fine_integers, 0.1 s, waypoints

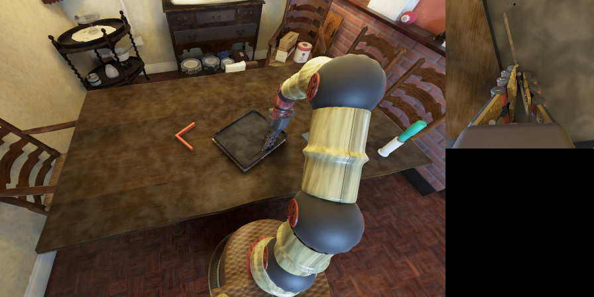R 512 -156 814, -18 20 -96, 95 27 -12, 12. Base. Camera 47 173 1527, 56 -13 -82, -22 -97 0
51209,-15584,81390,-17453,-22840,-729,1204,0,0,0

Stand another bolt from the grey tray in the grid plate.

51173,-15801,82021,-17410,-22878,-694,1225,2,-48,1
